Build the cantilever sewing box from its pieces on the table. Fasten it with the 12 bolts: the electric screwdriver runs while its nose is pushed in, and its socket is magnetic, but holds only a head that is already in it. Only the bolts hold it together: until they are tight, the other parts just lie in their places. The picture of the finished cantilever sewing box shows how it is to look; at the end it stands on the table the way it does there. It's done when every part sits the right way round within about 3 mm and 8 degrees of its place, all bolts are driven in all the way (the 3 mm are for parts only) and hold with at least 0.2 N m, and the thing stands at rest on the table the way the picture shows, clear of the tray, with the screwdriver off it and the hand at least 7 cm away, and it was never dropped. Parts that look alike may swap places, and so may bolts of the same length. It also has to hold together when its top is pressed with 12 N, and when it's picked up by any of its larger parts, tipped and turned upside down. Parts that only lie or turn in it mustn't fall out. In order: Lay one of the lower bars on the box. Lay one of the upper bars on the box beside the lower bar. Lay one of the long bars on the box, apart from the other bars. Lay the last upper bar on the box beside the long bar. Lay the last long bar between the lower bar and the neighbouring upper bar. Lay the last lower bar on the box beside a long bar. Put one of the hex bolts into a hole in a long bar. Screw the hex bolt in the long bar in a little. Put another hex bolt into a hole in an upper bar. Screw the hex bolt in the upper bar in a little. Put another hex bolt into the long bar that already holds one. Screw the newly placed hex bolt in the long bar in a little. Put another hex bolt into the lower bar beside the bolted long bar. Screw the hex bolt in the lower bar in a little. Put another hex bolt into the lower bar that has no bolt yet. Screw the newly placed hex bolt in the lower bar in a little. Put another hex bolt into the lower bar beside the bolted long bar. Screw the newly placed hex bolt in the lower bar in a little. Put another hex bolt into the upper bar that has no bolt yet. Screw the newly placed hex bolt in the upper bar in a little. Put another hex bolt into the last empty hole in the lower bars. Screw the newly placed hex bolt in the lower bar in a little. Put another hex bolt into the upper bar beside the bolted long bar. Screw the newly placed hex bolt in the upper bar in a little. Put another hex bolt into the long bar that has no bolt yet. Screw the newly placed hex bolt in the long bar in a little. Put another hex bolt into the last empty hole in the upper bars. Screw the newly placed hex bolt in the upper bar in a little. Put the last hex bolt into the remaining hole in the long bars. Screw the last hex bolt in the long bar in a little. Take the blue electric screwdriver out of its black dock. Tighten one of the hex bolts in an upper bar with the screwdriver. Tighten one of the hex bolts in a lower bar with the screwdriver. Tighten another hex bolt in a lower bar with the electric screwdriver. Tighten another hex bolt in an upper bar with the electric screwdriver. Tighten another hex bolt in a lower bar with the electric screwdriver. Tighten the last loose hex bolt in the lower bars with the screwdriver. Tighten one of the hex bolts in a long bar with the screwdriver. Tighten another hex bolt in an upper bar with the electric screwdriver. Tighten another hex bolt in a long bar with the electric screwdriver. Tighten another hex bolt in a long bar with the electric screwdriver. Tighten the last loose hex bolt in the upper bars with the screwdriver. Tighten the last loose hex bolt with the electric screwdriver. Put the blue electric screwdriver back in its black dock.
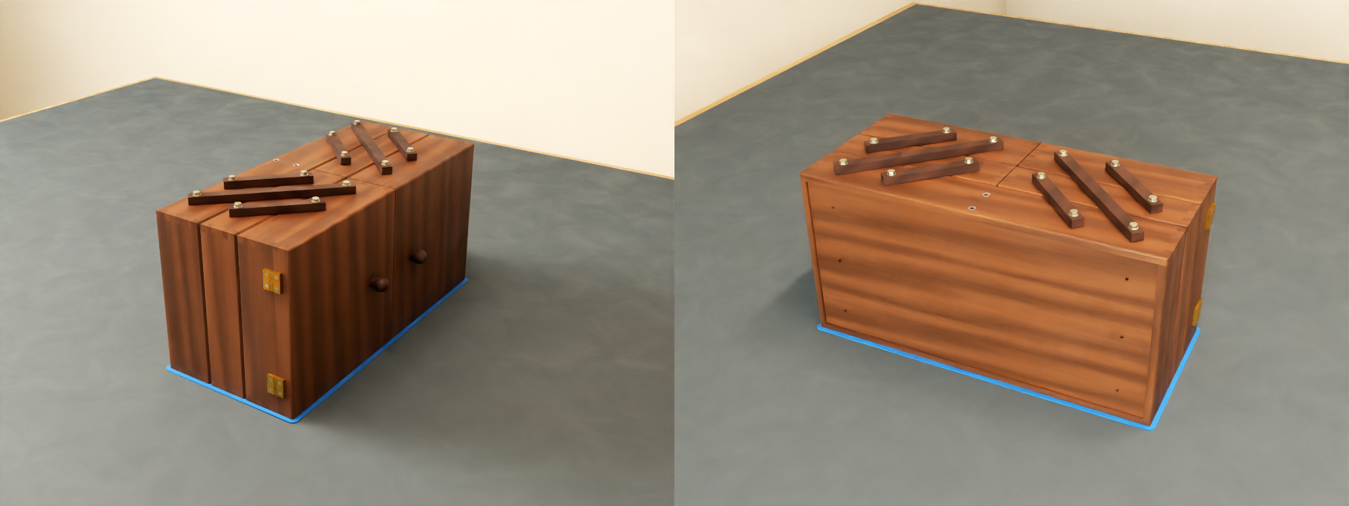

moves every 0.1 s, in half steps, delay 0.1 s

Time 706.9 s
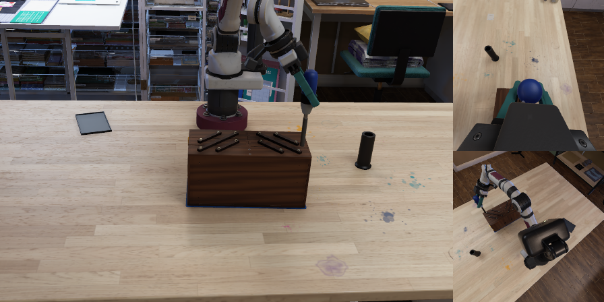C529 R559630555557582499498500400035

R581480546
R584484556499498502500
R587490561
R588494563
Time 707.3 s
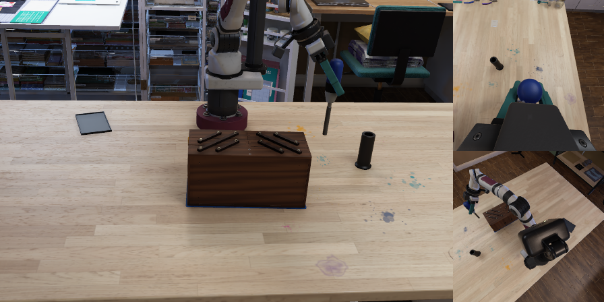C529 R576626564555583499499500400035

R584500568
R580508573
R574514578
R571520581501500498500
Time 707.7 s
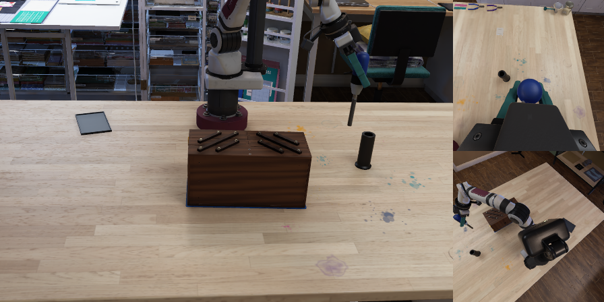C529 R594626578555584499499499400035

R566526583
R561532585501500496500
R550538580
R538542571501500496500
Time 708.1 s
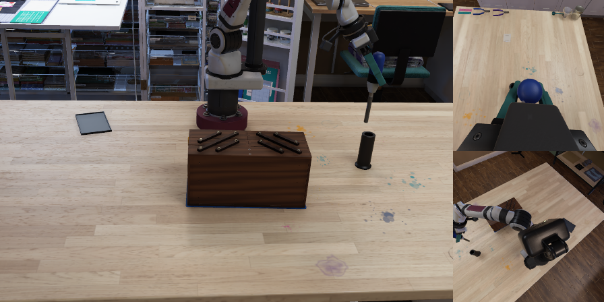C529 R610633598557582499499499400035

R525548554
R514554533
R505560515
R498562506
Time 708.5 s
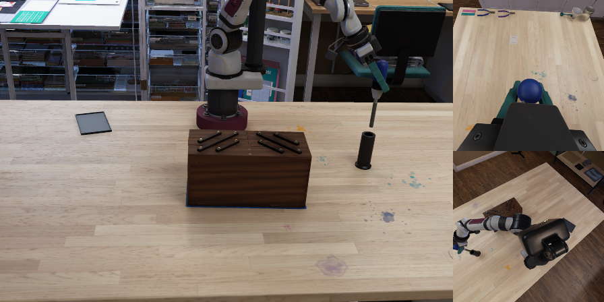C529 R615644608558582499499500400035

R496562501
R497564501
R499562502
R498560499
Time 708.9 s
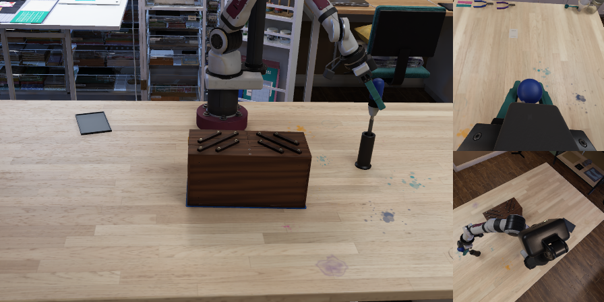C529 R614658608558582499499500400035

R496556499
R496546499
R497534501
R500520500
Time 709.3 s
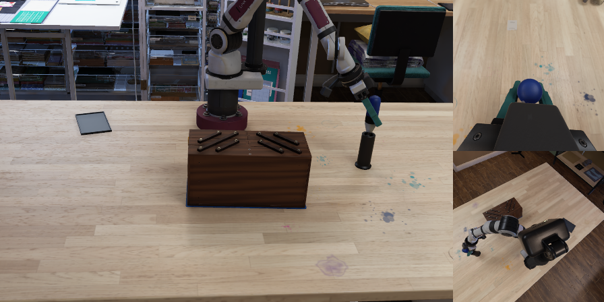C529 R614669608558582500499500400035

R500512500
R500506500500500500517
R500504500
hold
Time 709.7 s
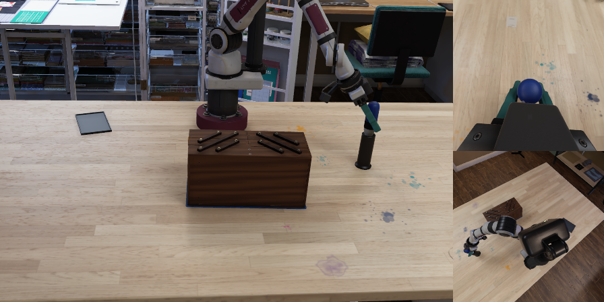C529 R614671608558582499499500400035

hold
hold
hold
hold
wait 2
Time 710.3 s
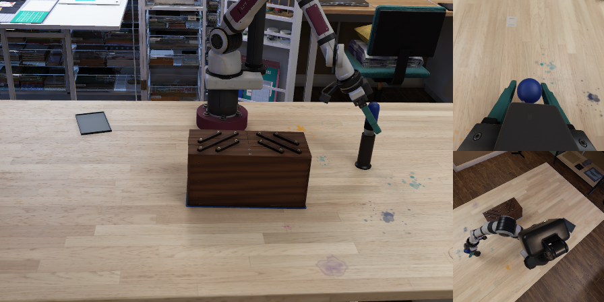C529 R614672608557582499499500400052

hold
R500500500500500500504
R498496499
R494490500500500500509
R487482502
R480472501500500500511
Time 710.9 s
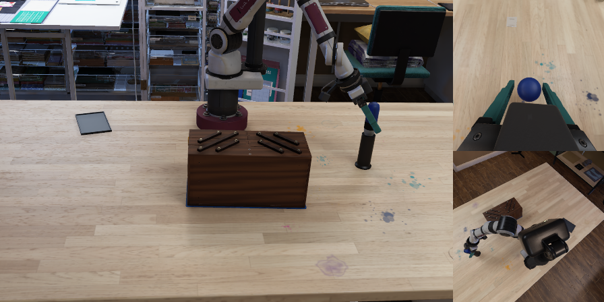C529 R613670608558582499499500400061

R474460501
R468448499500500500508
R466442501
R468438501
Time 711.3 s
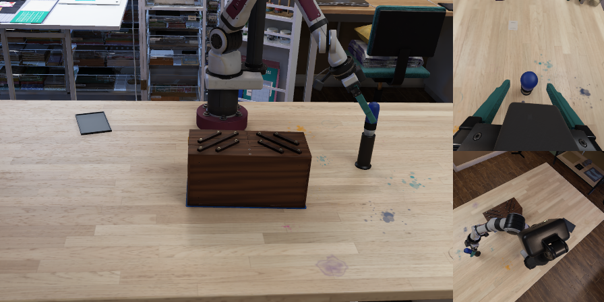C529 R606659608558581499499500400080

R473440499
R475448498
R482462498
R489474500
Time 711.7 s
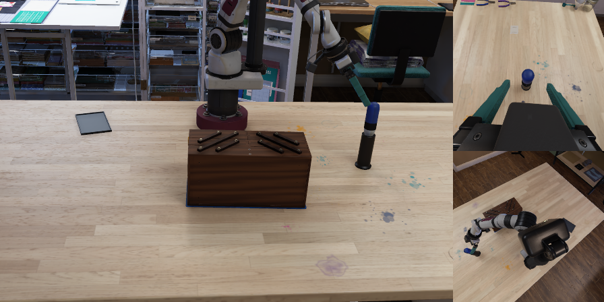C529 R601648608558581499499500400080

R495486502
hold
hold
hold
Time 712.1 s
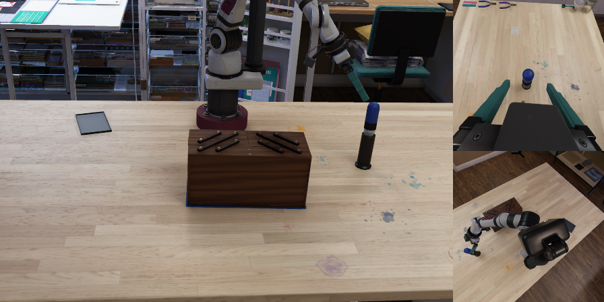C529 R601646608558582499499500400080

hold
hold
hold
hold
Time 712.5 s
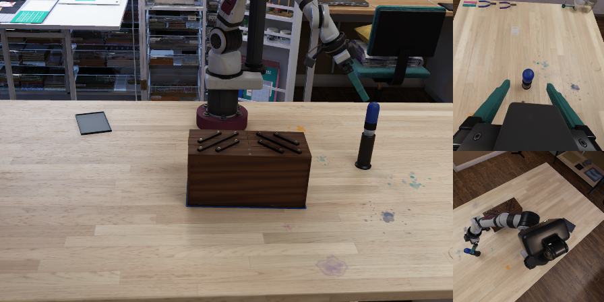C529 R601646608558582499499500400080

hold
hold
hold
hold
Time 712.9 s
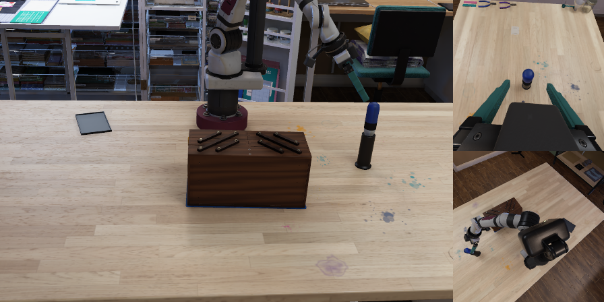C529 R601646608558582499499500400080

done
